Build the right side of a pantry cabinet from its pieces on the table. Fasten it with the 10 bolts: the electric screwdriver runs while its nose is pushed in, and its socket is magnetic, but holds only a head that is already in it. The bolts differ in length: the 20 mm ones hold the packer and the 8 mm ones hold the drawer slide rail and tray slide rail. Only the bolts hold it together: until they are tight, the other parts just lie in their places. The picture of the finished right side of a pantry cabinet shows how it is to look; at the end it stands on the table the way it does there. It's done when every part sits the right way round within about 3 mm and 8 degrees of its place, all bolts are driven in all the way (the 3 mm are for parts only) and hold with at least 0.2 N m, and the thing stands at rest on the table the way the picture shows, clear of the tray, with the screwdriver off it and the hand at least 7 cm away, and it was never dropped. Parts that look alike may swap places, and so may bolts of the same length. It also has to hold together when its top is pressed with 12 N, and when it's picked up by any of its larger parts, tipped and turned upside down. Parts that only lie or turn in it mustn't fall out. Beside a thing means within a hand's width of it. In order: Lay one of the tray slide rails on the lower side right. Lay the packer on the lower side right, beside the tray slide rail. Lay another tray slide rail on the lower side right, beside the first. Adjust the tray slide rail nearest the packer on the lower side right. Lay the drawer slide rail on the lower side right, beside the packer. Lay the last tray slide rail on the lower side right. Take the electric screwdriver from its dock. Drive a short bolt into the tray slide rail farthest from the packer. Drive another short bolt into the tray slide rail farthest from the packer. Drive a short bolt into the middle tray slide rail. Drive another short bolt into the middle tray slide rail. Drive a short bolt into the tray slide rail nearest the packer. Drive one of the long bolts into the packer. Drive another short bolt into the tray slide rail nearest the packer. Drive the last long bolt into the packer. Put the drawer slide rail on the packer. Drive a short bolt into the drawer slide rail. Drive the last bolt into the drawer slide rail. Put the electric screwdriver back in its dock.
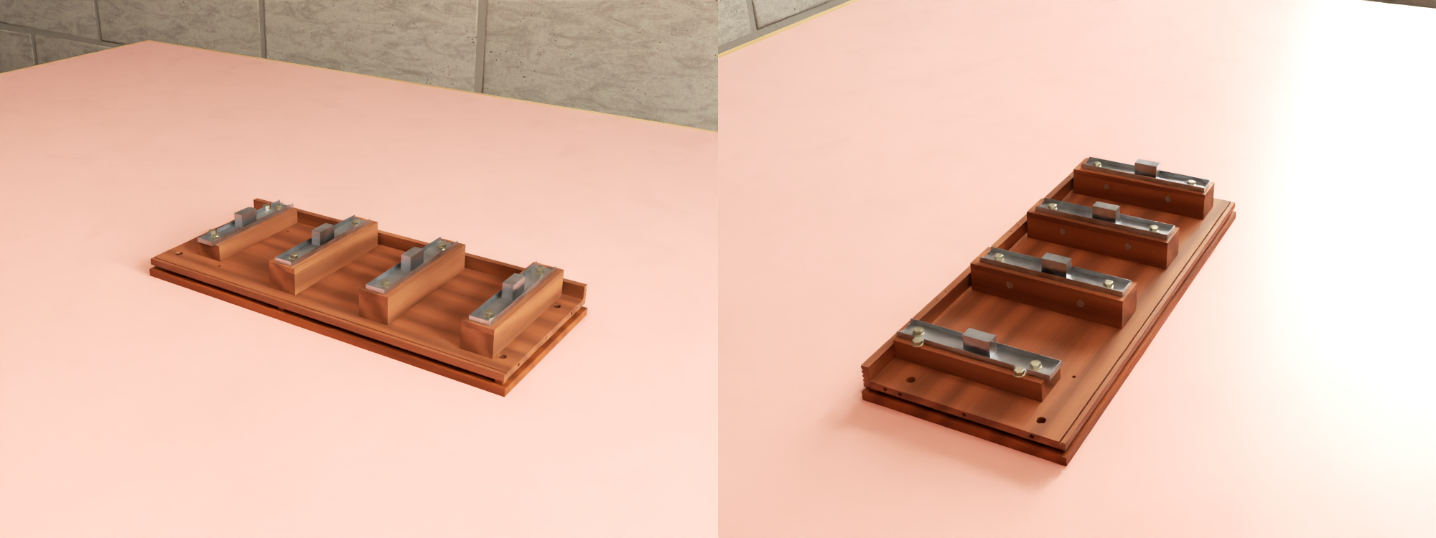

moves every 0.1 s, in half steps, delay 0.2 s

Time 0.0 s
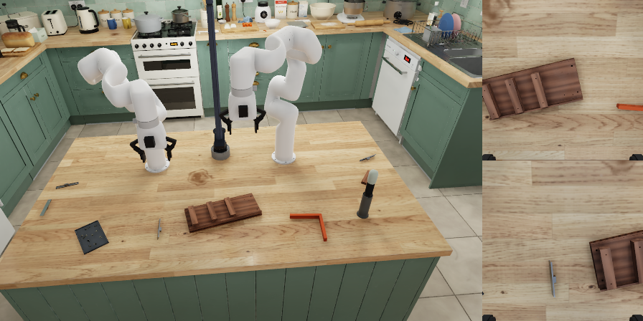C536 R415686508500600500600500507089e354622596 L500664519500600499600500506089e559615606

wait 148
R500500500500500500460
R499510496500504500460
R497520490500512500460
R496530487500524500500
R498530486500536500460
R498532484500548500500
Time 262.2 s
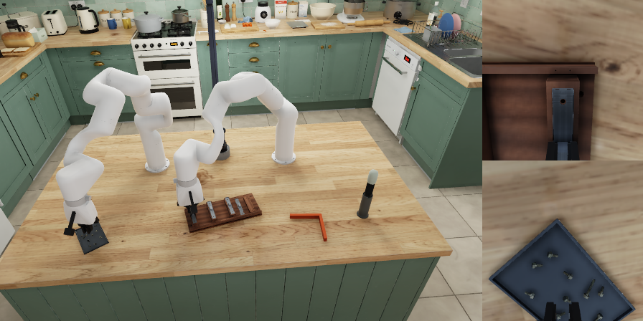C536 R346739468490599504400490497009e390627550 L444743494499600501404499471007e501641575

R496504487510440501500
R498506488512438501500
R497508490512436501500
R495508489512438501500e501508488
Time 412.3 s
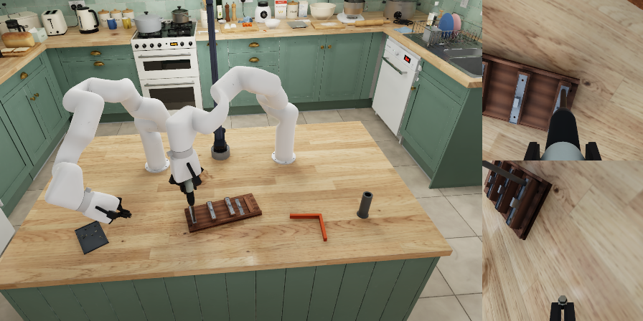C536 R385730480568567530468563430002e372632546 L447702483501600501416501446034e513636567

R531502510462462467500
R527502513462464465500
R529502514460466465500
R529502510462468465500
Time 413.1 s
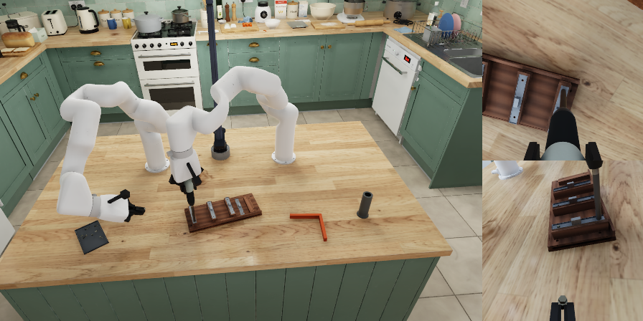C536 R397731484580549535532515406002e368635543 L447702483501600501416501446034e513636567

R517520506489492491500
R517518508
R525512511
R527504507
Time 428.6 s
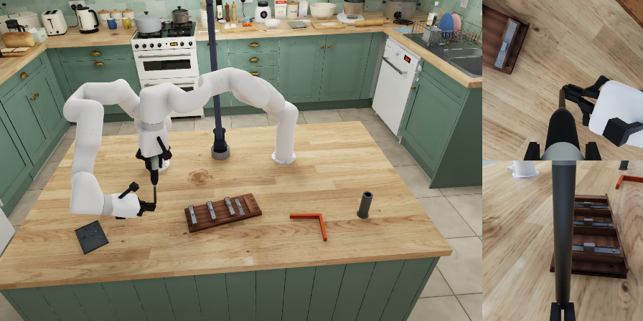C536 R406731490582545536540501408002e370633545 L416682493485599493426485435034e504645565

L500500500494538499500
L500500498494538499500
L500500500494540497500
L500500500494540497500
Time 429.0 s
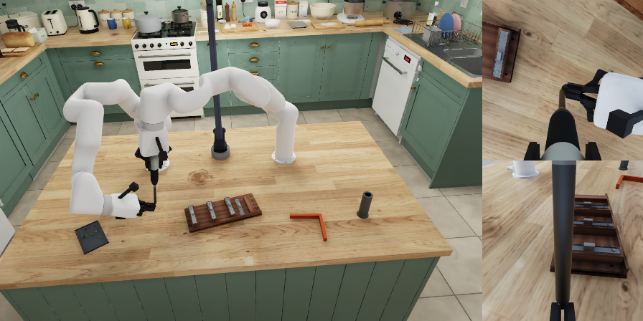C536 R405731490582545536540501408002e369633545 L416682493485599493413484454034e505644565

L500500500494540499500
L500500500494540499500
L498500500494540499500
L498498500494538497500
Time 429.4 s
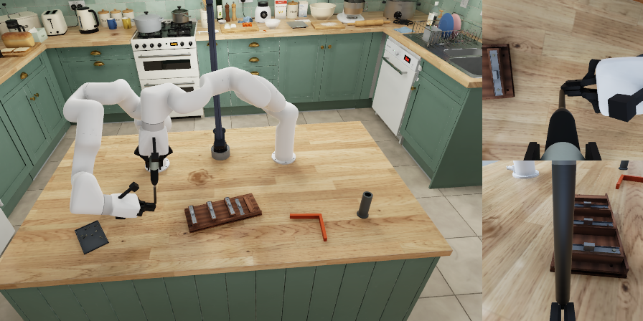C536 R405731490582545536540501408002e370633545 L416682493484599494403483482034e506643565

L500498500494538497500
L500500500494540499500
L500500500494540499500
L500500498494540499500
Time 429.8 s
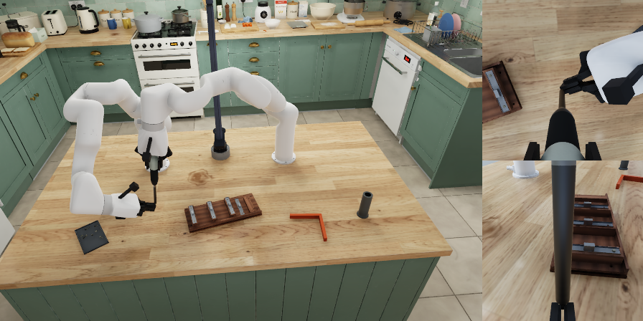C536 R406731490582545536540501408002e370633545 L416682493485599493402485511034e506643564

L500496500494540499500
L500496500494540499500
L502496500494540499500
L500496500494538499500
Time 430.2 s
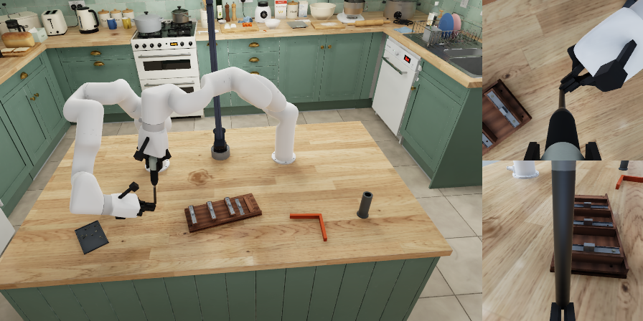C536 R406731490582545536540501408002e370633545 L416682493484599494409487539034e507643564

L500498500498516500500
L500498500502486500500
L500498500504478500500
L500500500502486500500
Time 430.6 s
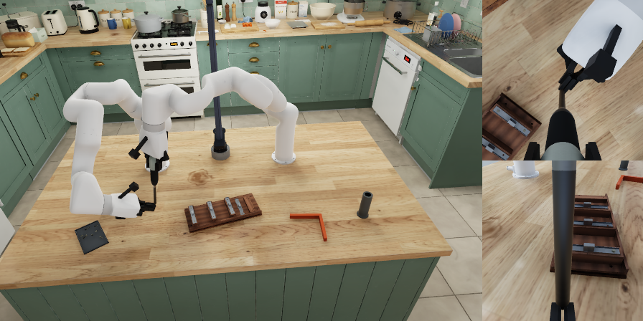C536 R406731490582545536540501408002e370633545 L416682493484598494414489549034e507643564

hold
hold
hold
hold
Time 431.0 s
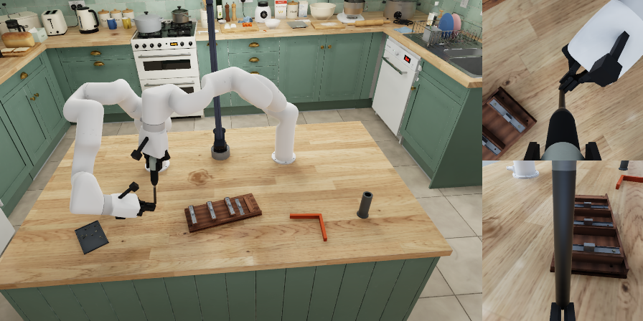C536 R406731490582545536540501408002e370633545 L416683493484598494411488544034e507643564

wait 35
R500500500500500500514
R500500500500500500503
hold
hold
hold
hold
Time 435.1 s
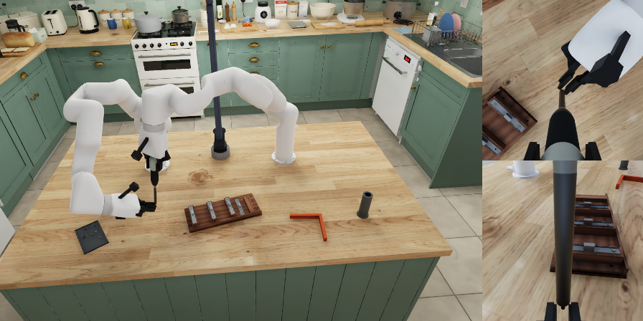C536 R406731490582545536540501408008e370633545 L416683493484599494411488543034e507643564

hold
R492502497 L500488500
R483504494 L502474500
R471500492502502502500 L512462501
R468492494505504509500 L528462501500500498500
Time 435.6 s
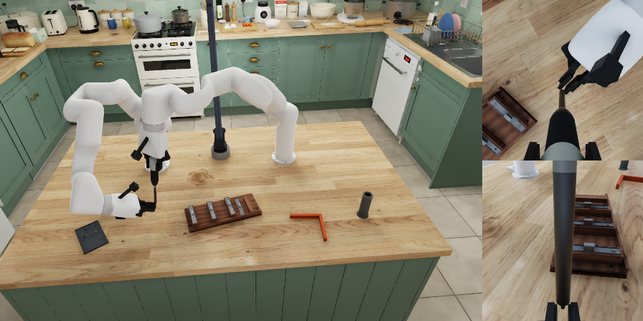C536 R405731489582545536540501408008e369634545 L416682493484599494411488543034e507644563

R457488491508506519500 L553472497500500496500
R443492489512510530500 L577488494503500494500
R433498490517518540500 L596506492503500492500
R431500487520524549500 L602516491503500490500
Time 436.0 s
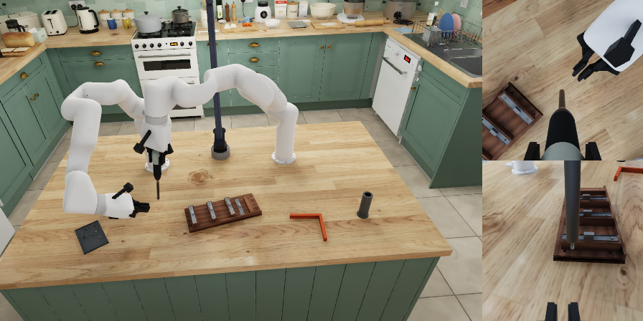C536 R397730487578551535537508407008e369632546 L423675493486599494411490544034e513637566

R431500487521528555500 L604520491503500490500
R431504489519530555500 L602524491505500491500
R429502487517532555500 L599530494505500491500
R429502487515534554500 L597536496503500490500
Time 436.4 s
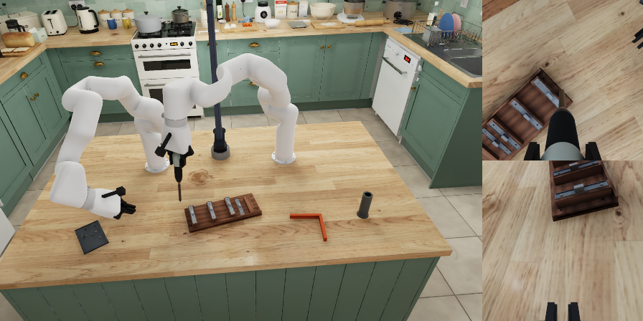C536 R383730485563571532513530406008e372628551 L444679491492600496410494543034e524627571

R431502487511536554500 L583544496503500492500
R429502489509538554500 L565552496501500494500
R429504491505540553500 L539552497500500496500
R429506489501542553500 L514542498
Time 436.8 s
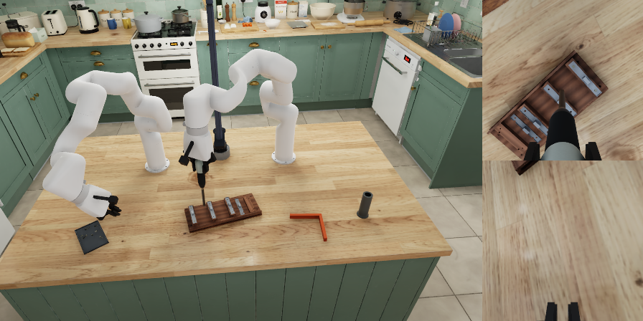C536 R368730482541588526476538411008e376625555 L463688490498600499410498544034e531623576

R431510489498544550500 L502524498
R433518492498544548500 L502510498
R436528492494540546500
R445538489493534541500
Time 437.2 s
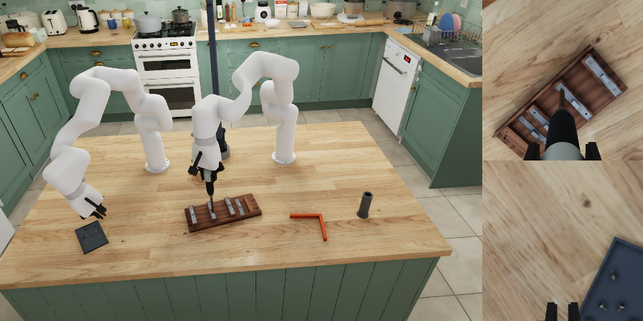C536 R354732480515597519439524425008e379623557 L466696490499600499410499544034e531622576

R457550491492526531500
R472558495493518521500
R484558500497510512500
R496552503499504506500
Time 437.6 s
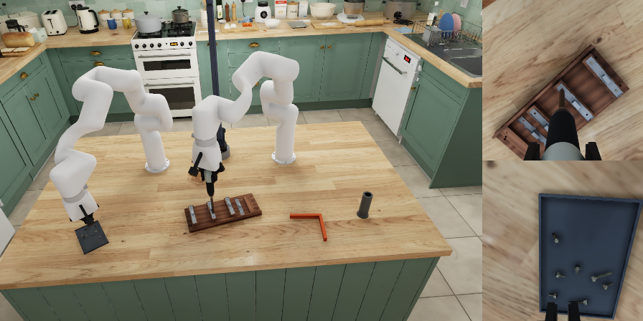C536 R343740478494599514420504441008e380625554 L466696490499600499410499544034e531622576

R500534502
hold
hold
hold
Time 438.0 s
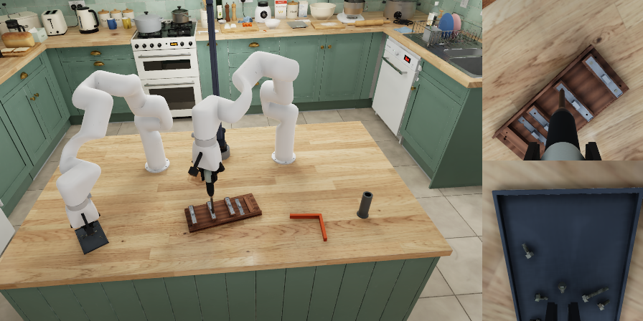C536 R342749478491599513418500443008e380627550 L466696490499600499410499544034e531622576

R502502500
hold
hold
hold
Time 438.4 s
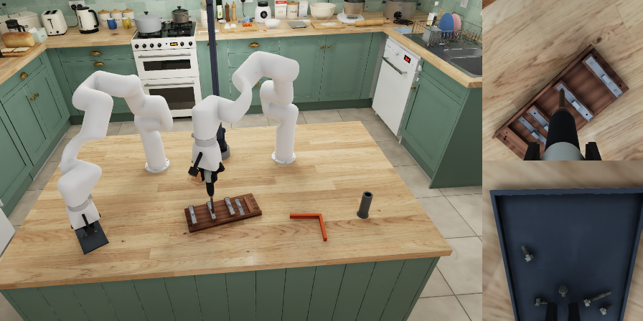C536 R342749478491599513418500443008e380627550 L466696490499600499410499544034e531622576

hold
hold
hold
hold
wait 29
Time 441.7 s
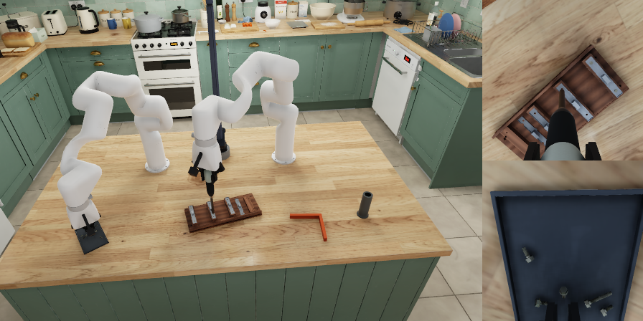C536 R342749478491599513418500443008e380627550 L466696490499600499410499544034e531622576

hold
hold
hold
hold
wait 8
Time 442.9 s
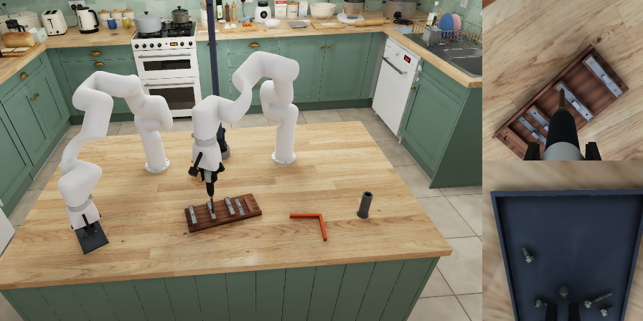C536 R342749478491599513418500443008e380627550 L466696490499600499410499544034e531622576

hold
hold
hold
hold
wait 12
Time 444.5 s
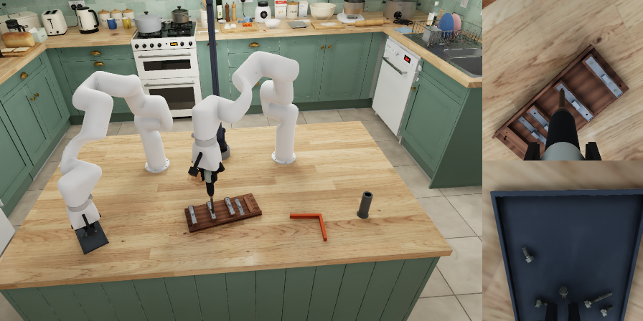C536 R342749478491599513418500443008e380627550 L466696490499600499410499544034e531622576

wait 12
L500502500
L500506502
L500510502
L500510502
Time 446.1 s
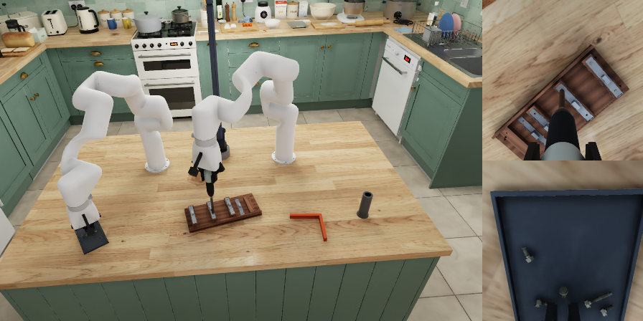C536 R342749478491599513418500443008e380627550 L466696490499600499410499544034e531622576

L500508500
L502510500
L500508500
L500508500
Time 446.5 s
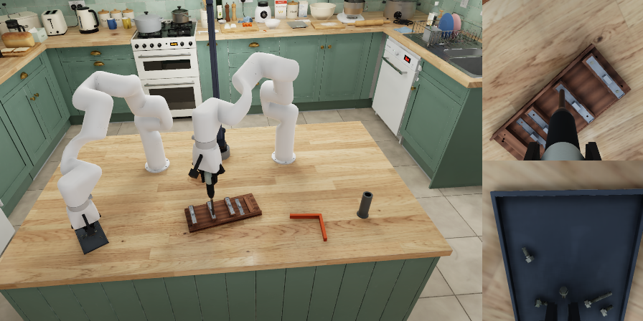C536 R342749478491599513418500443008e380627550 L466699490499600499410499544034e531622576

L500504500
L500502500
hold
L500500500
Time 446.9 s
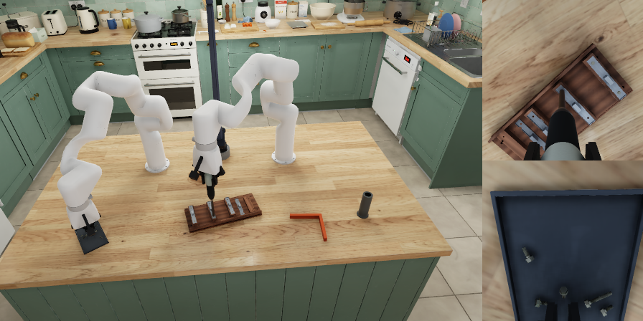C536 R342749478491599513418500443008e380627550 L466700490499600499410500544034e531623575

hold
hold
hold
hold
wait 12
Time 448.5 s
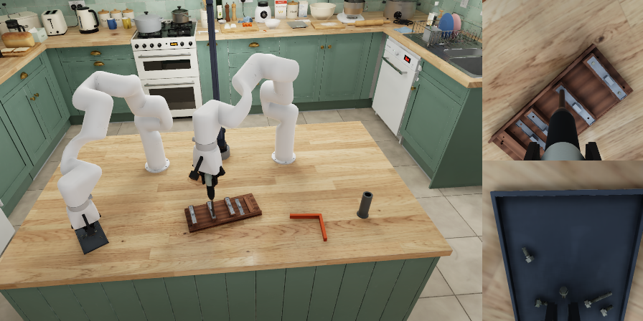C536 R342749478491599513418500443008e380627550 L466700490499600499410500544034e531623575

hold
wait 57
R498504500500496500500
R496508500500492500500 L502500500
R498512502
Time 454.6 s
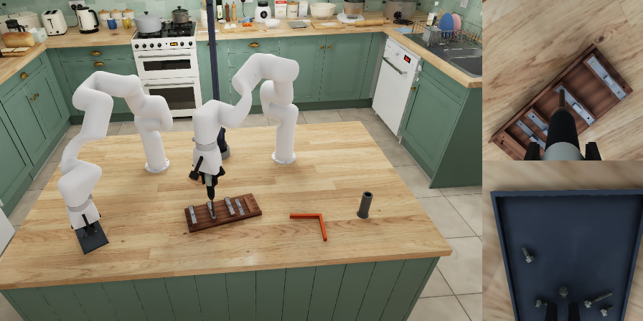C536 R342749478491599513418500443008e380628550 L466700490499600499410500544034e531623575

R500510502 L504500499
R500508500
R498504500
R498502498 L500500500
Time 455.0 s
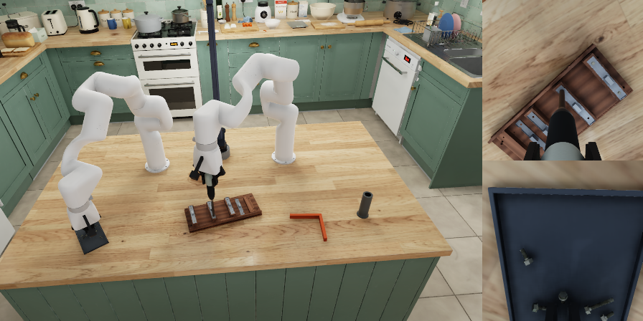C536 R341751478490599513420500440008e380628549 L467700490498600499410499544034e532622576

hold
R500502500 L498502500
hold
hold
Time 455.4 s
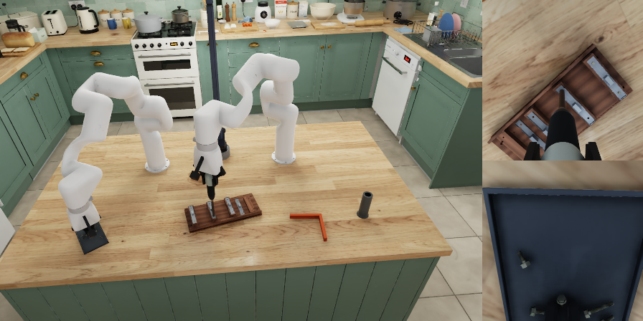C536 R341751478490599513420500440008e379628549 L467700490498600499410499544034e532622576

hold
hold
hold
hold
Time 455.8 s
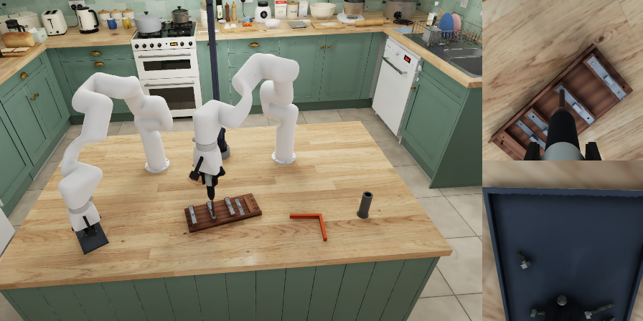C536 R341752478490599513420500440008e379628549 L466700490499600499410499544034e531623575

hold
hold
hold
hold
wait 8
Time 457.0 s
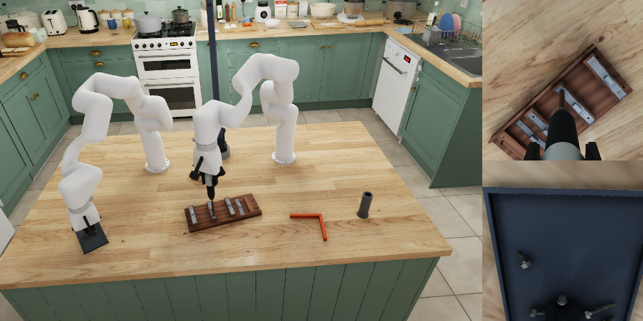C536 R341752478490599513420500440008e379628549 L466700490499600499410499544034e531623575

hold
hold
hold
hold
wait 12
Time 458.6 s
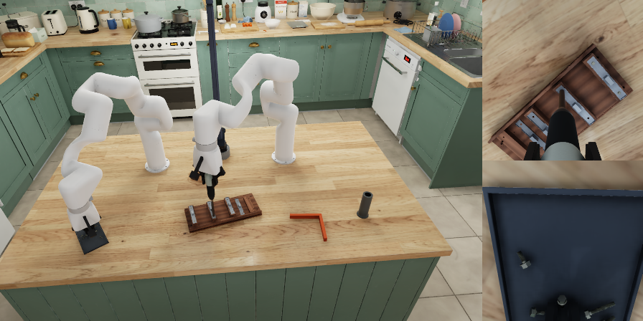C536 R341752478490599513420500440008e379628549 L466700490499600499410499544034e531623575

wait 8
L500504500
L500506500
L500508500
L500508500
hold
hold
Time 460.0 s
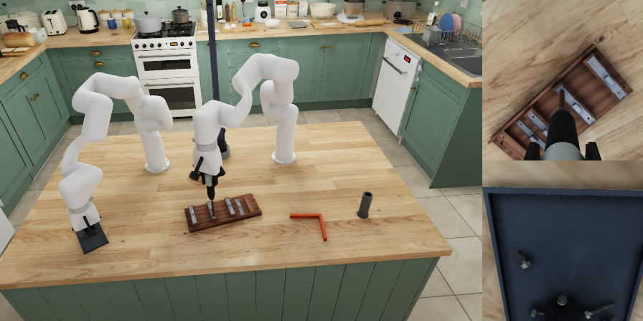C536 R341752478490599513420500440008e379628549 L466700490499600499410499544034e531623575

hold
hold
hold
L500508500
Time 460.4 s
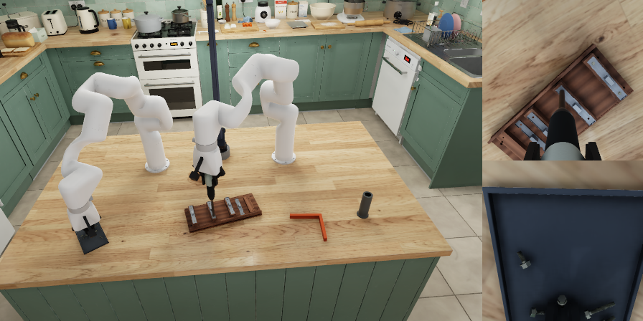C536 R341752478490599513420500440008e379628549 L466701490499600499410499544034e531623575

L500510500
hold
hold
hold
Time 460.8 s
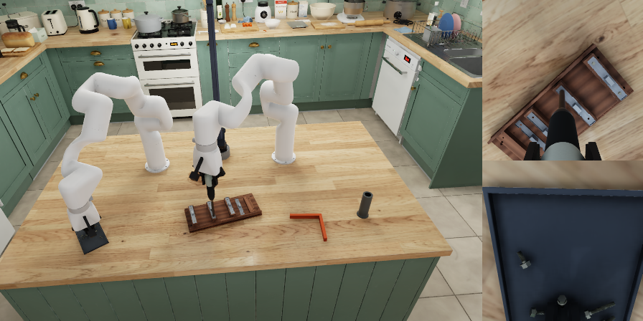C536 R341752478490599513420500440008e379628549 L466701490499600499410499544034e531623575

hold
L502510500
hold
hold
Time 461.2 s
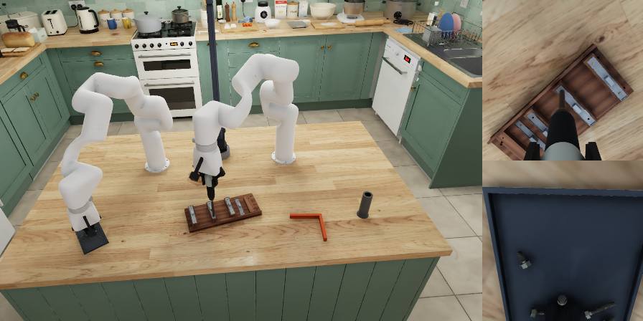C536 R341752478490599513420500440008e379628549 L466701490499600499410499544034e531623575

hold
R500500500500498500492
L500510502
hold
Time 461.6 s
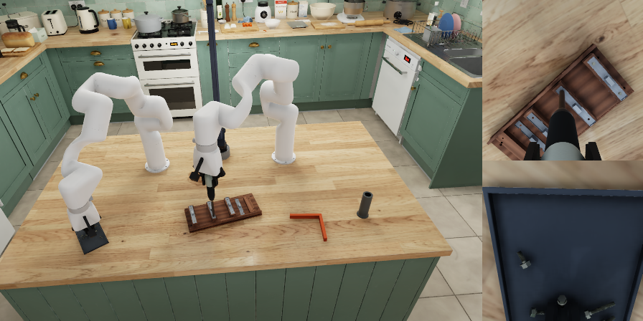C536 R341752478490599513420500440008e379628549 L466701490499600499410499544034e531623575

hold
hold
L502510500
hold
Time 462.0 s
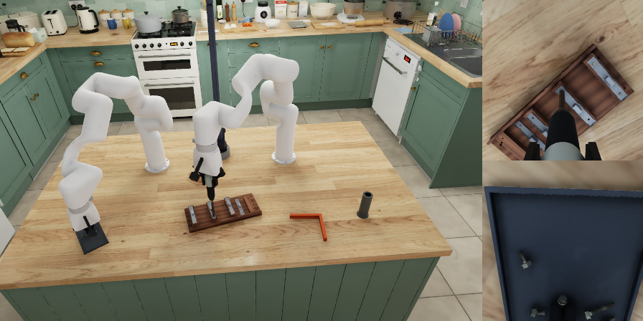C536 R341752478490599513420500440002e379628549 L466701490499600499410499544034e531623575

hold
hold
L500510500
hold
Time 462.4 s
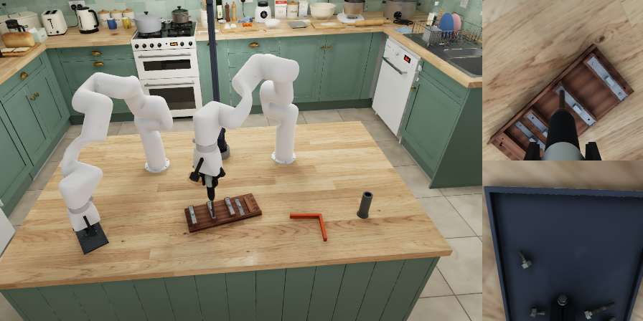C536 R341752478490599513420500440002e379628549 L466701490499600499410499544034e531623575

hold
L502510502
hold
hold
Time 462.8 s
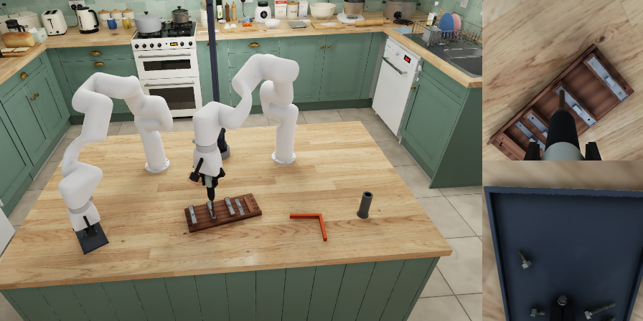C536 R341752478490599513420500440002e379628549 L466702490499600499410499544034e531623575

L500510500
hold
hold
hold
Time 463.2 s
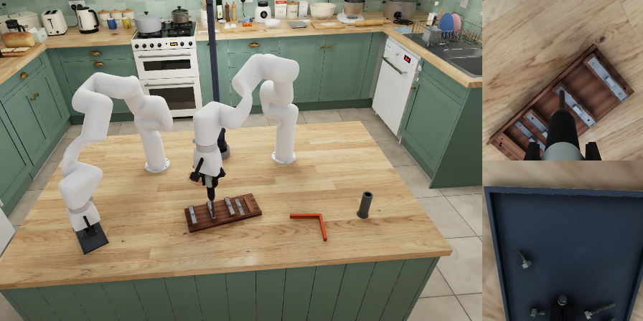C536 R341752478490599513420500440002e379628549 L466702490499600499410499543034e531623575

hold
hold
hold
hold
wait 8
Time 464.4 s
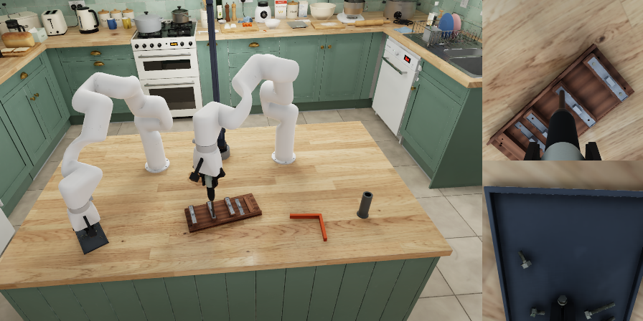C536 R341752478490599513420500440002e379628549 L466702490499600499410499544034e531623575

hold
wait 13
R500488500
R500472498
R504450499499498496500
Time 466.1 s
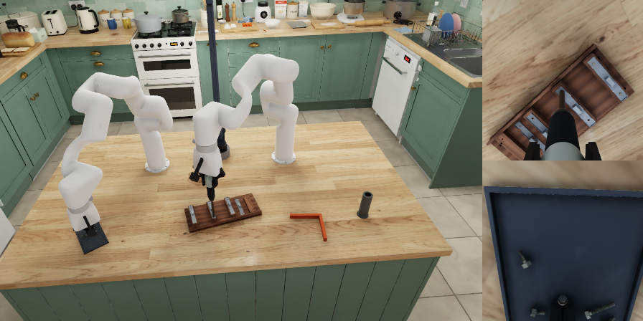C536 R341752478490599513420500440002e379628549 L466702490499600499410499544034e531623575

R512438501501494490500
R528432505500488482500
R545436510500480472500 L502512502
R562450518497470461500
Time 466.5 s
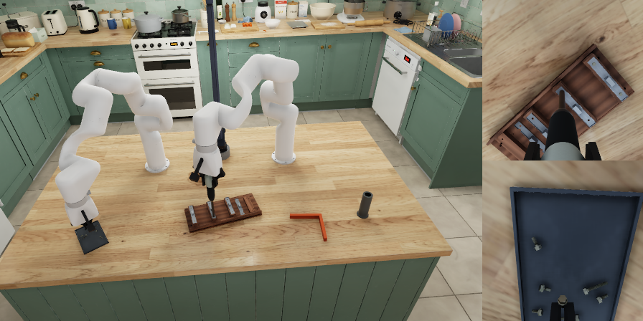C536 R343741478494599512422503437002e380624556 L466702490499600499410499544034e531623575

R574464523496464453500
R582476524492462449500
R582488522488462448500
R584494525483462445500
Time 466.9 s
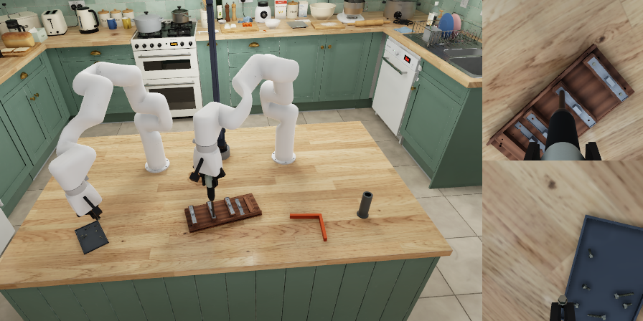C536 R356731482518598511440519422002e379621564 L466702490499600499410499544034e531623575

R585498527481462445500
R583500527476464447500
R583502527474466446500
R581502526472470448500
